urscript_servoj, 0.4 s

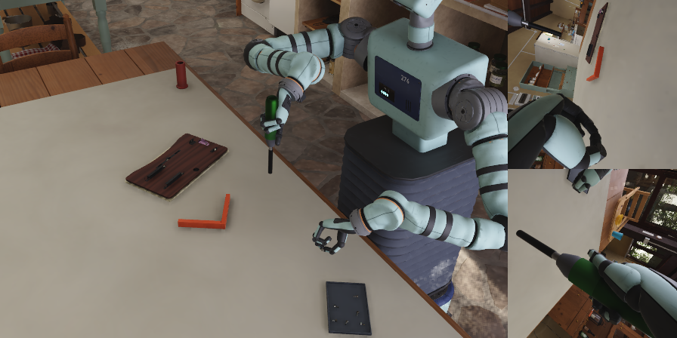R joints 86 39 -55 116 64 -103 21, 556 -19 305, 79 -37 -48, 32 93 -18, 0, tips 57 80 66, 17 30 72, 4 21 57. L joints 18 50 -14 118 66 -59 -16, 508 234 73, 48 7 -87, -47 86 -20, 0, tips 15 -32 90, 16 -43 92, 6 -36 59. Torso joints 206. Base. Camera 1101 961 1003, -39 -70 -59, -88 48 0
servoj([1.5003, 0.6797, -0.9569, 2.0207, 1.1227, -1.7914, 0.3713]) # right
rq_move(255) # right
set_thumb([0.057, 0.080, 0.066]) # right
set_index([0.017, 0.030, 0.072]) # right
set_middle([0.004, 0.021, 0.057]) # right
servoj([0.3218, 0.8644, -0.2500, 2.0532, 1.1454, -1.0223, -0.2706]) # left
rq_move(255) # left
set_thumb([0.015, -0.032, 0.090]) # left
set_index([0.016, -0.043, 0.092]) # left
set_middle([0.006, -0.036, 0.059]) # left
set_torso([0.206])
set_base([0.000, 0.000, 0.0000])

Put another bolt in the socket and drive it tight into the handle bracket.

servoj([1.5199, 0.6354, -0.9693, 1.9919, 1.1218, -1.8094, 0.3924]) # right
set_thumb([0.054, 0.080, 0.068]) # right
set_index([0.018, 0.028, 0.065]) # right
set_middle([0.005, 0.025, 0.050]) # right
servoj([0.2968, 0.7814, -0.2804, 2.1084, 0.9557, -0.9796, -0.3077]) # left
rq_move(254) # left
set_thumb([0.015, -0.033, 0.090]) # left
set_index([0.016, -0.041, 0.090]) # left
set_middle([0.006, -0.036, 0.060]) # left
